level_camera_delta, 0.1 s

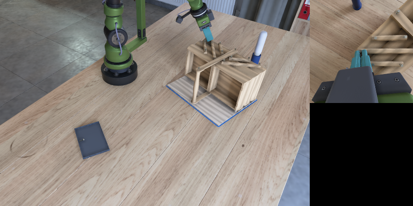R 240 585 1030, 44 90 6, 9 2 -100, 6. Camera 1533, 0 69 72, 100 -1 0

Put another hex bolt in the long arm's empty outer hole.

R500500500500500500515
